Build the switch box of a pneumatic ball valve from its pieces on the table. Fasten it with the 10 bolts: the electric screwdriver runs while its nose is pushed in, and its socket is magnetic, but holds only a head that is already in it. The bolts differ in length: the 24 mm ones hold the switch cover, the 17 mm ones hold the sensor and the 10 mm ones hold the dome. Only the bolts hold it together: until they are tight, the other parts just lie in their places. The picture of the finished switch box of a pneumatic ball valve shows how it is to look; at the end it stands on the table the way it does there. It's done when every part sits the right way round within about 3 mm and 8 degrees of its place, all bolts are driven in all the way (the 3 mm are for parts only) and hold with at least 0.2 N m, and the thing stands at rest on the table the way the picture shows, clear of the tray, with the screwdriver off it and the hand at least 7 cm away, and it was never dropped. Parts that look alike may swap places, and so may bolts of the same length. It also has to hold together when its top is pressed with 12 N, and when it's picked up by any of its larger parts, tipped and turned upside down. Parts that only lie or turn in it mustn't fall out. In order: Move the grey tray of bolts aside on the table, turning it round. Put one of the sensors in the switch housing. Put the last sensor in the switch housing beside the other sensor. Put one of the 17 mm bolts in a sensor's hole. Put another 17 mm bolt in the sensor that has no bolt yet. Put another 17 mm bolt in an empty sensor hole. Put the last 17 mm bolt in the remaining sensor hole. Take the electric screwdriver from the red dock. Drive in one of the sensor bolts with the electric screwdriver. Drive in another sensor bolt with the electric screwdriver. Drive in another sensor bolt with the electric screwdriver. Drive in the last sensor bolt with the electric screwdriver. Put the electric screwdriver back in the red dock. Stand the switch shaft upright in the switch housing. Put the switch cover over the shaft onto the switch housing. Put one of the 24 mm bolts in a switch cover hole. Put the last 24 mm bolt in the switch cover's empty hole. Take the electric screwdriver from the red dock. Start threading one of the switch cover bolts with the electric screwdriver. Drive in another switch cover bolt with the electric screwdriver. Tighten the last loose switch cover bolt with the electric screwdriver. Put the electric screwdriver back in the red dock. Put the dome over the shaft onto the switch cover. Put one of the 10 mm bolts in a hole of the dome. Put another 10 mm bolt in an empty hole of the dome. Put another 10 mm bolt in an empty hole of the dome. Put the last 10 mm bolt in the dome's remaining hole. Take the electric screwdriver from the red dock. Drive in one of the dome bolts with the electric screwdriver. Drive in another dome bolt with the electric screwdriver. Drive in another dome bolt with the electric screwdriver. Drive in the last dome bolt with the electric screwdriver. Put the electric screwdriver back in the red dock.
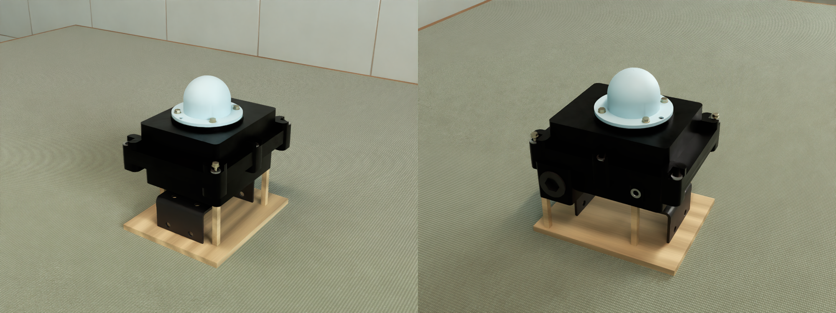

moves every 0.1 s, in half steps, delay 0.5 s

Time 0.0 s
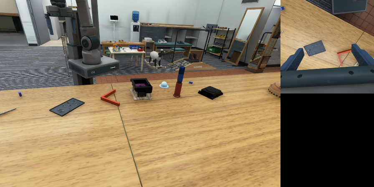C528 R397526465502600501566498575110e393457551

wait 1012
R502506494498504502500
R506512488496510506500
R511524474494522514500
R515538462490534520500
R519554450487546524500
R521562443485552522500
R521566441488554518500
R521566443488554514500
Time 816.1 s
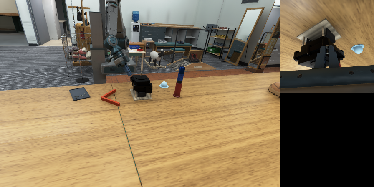C528 R488585477556582486526499597011e454469540

hold
hold
hold
hold
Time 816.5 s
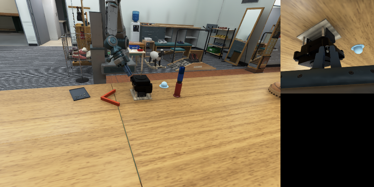C528 R488585477556582486526499597011e454469540

hold
hold
hold
hold
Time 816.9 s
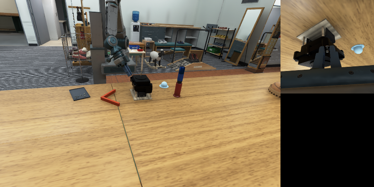C528 R488585477556582486526499597011e454469540

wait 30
R500496500
R498492500
R494488500500500502500
R486486498502500504500
R470488491502498508500
R450496483504496516500
R431506472503496522500
R419512466505496528500
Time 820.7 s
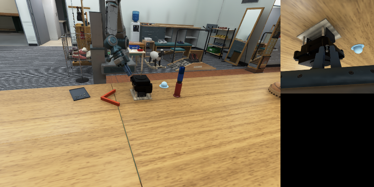C528 R488584476555582486526499596011e454469541

R413516462505494530500
R413520460507494530503
R413520460507494532500
R411520462505494532506
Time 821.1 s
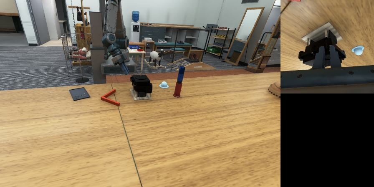C528 R479583473547587489524500597011e455469541

R409522462505494532500
R407524460505496532506
R409526460505496532500
R413526462505494532504
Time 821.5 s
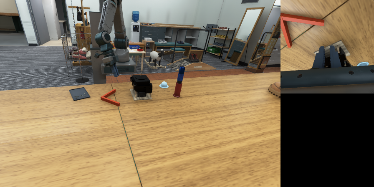C528 R463586466531595494521500598014e457473534

R413528462505494532500
R413530462505494532500
R413536464505494530500
R413542464505494530500
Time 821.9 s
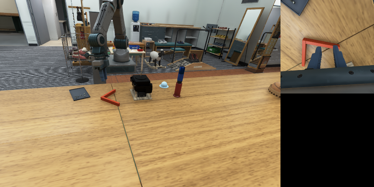C528 R442591457507600499517500599026e459480525

R421544468505496528500
R435542474503496524505
R454532483502496516500
R472522489502498510500
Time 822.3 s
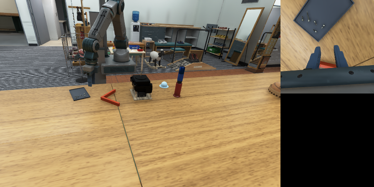C528 R425597449485599503512499599030e461490515

R488512496500500504497
R496504498500500502500
hold
hold
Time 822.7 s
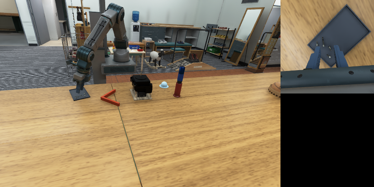C528 R411605444469595506510497599035e461501506

hold
hold
hold
hold
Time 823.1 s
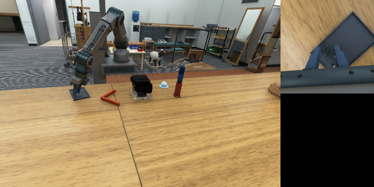C528 R409606443467594506510497599032e461503505

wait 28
R500500500500500500493
hold
R500502502
hold
hold
R500500500500500500492
hold
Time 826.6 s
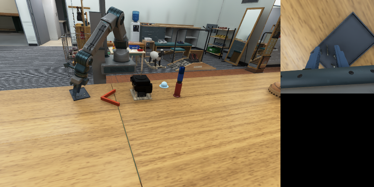C528 R409606443467594506510497599025e461503505

R500500500500500500493
hold
R500500500
hold
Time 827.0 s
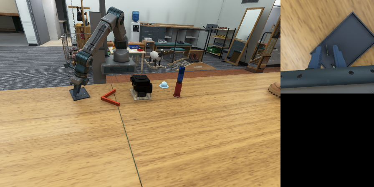C528 R409607443467594506510497599017e461503505

hold
hold
R500500500
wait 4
R500502500
R498504500
R498506500
